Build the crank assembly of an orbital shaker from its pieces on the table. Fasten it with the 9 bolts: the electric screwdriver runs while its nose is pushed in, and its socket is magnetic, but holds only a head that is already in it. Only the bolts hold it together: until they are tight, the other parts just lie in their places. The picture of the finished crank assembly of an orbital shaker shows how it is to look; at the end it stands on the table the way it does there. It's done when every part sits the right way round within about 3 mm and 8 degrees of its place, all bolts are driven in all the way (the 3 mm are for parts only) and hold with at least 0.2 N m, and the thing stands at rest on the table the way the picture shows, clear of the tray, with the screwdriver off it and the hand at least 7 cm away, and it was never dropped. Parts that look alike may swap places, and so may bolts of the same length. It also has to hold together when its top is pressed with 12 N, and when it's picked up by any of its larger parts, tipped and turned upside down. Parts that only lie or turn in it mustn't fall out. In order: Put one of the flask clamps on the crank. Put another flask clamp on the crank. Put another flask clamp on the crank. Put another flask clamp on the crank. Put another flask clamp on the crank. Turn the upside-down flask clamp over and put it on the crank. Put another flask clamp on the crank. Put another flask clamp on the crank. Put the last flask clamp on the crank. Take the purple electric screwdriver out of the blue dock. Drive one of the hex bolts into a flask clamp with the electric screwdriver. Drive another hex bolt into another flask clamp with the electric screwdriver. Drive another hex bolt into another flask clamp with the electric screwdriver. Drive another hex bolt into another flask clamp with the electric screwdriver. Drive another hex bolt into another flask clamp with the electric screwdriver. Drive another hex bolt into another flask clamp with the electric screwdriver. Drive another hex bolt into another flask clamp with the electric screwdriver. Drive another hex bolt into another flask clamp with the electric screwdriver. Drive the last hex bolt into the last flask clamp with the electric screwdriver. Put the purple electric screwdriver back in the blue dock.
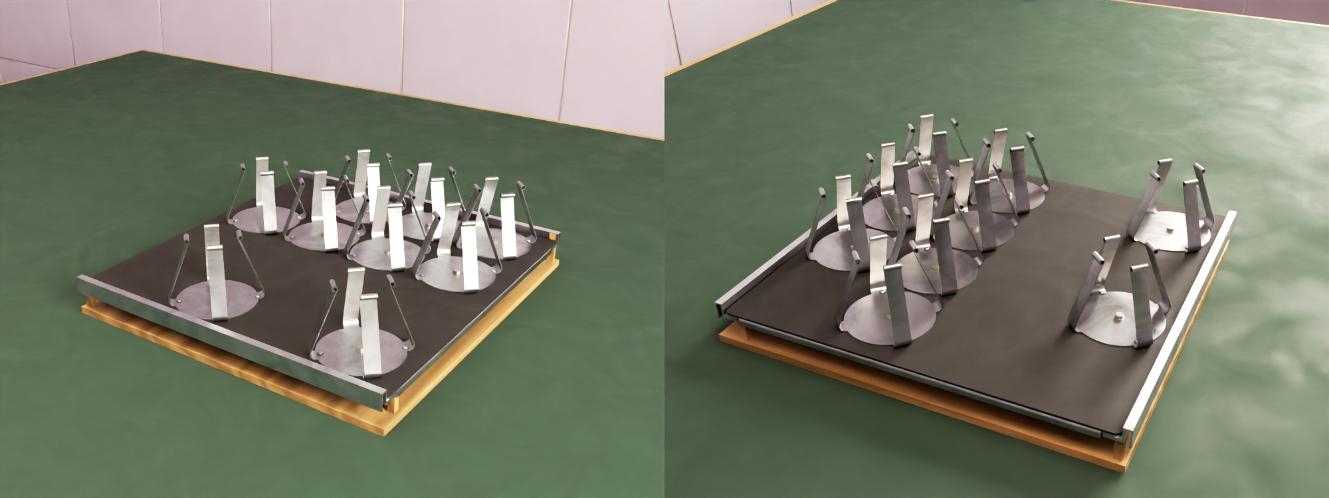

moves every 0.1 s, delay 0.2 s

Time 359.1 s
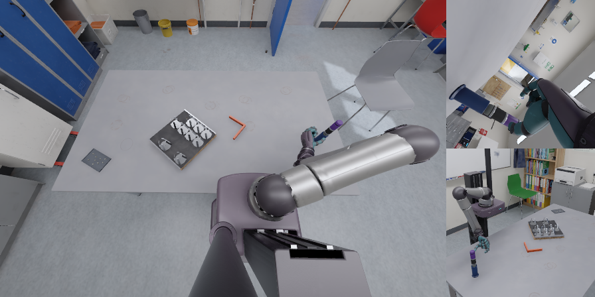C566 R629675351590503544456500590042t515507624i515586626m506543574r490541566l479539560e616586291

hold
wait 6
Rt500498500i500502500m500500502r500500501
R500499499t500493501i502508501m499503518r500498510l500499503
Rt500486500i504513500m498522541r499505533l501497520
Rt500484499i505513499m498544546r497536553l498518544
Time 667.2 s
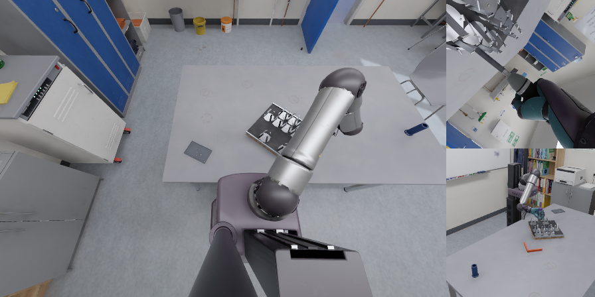C566 R630652396531511594406515530000t535564603i520537569m506535569r491531564l478530562e580575331

R436504506483514487500
R434509505482515487500
R433513504481516487500
R432515501481516488500
R432515499480517489500
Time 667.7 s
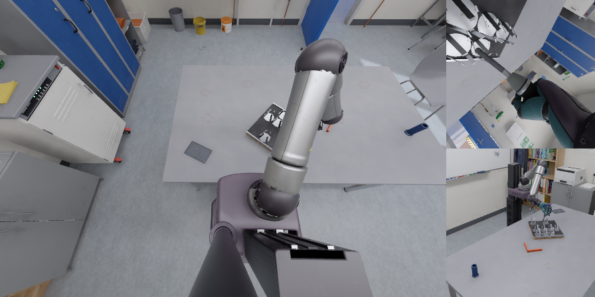C566 R610650399549521584416537540000t535564603i520537569m506535569r491531564l478530562e553558331

R432517495480517490500
R432518493481517491500
R433519490481517492500
R435520489482517493500
R437520487483516494500
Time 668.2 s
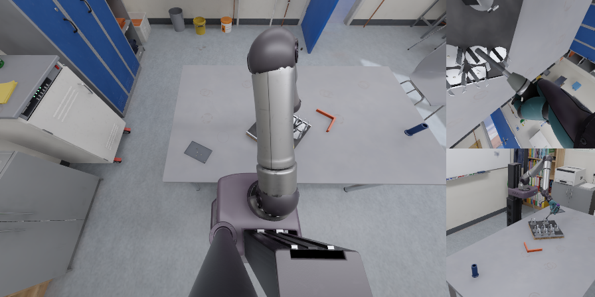C566 R584657398571531564433560544000t535564603i520537569m506535568r491531564l478530562e522551325

R439521486484516495500
R440521484485516496500
R443521482485516496500
R444522479486516497500
R446522476487515498500
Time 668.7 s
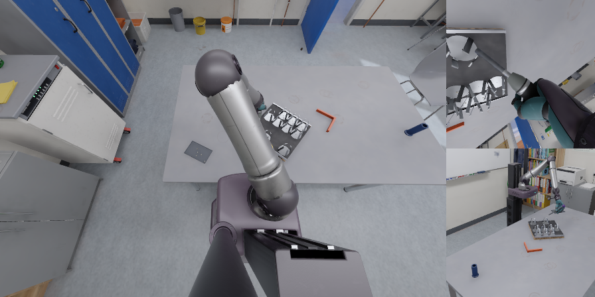C566 R559666393585537538449576541000t535564603i520537569m506535568r491531564l478530562e495558317

R447522474488515498500
R449522472488515499500
R449522470489515500500
R450522468490515500500
R451521466492514500500e479520491
